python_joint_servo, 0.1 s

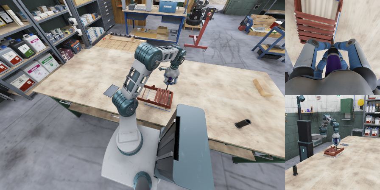R joints 68 56 30 87 -3 63 5, -113 -519 177, 1 -2 -100, -60 -80 0, 21, tips 0 -20 155, 19 0 156, 0 20 155, -19 0 154. Torso joints 572. Base. Head -75 54. Camera -41 92 775, 15 -57 -81, -97 -26 0
arm.servo_j([1.180, 0.985, 0.522, 1.510, -0.046, 1.101, 0.093])
arm.gripper.move(0.021)
arm.move_thumb(0.000, -0.020, 0.155)
arm.move_index(0.019, 0.000, 0.156)
arm.move_middle(0.000, 0.020, 0.155)
arm.move_ring(-0.019, 0.000, 0.154)
torso.move(0.572)
base.move(0.000, 0.000, 0.000)
head.move(-1.310, 0.942)

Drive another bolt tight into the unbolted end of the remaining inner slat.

arm.servo_j([1.186, 0.984, 0.523, 1.505, -0.048, 1.106, 0.092])
arm.gripper.move(0.006)
arm.move_thumb(0.001, 0.004, 0.141)
arm.move_index(-0.020, -0.004, 0.127)
arm.move_middle(0.004, -0.016, 0.129)
arm.move_ring(0.015, -0.004, 0.130)
